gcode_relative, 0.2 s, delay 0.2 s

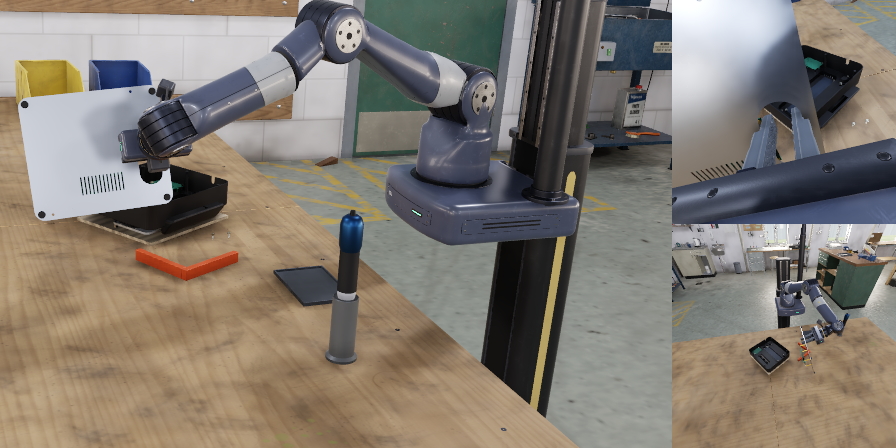R 668 -4 206, -6 -90 -43, -100 2 9, 19. Base. Camera 997 1579 664, -38 -86 -33, -92 38 8

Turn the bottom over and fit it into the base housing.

G91 G1 X-7.2 Y-29.7 Z-1.1 A8.3 B6.6 C0.2 S35.8
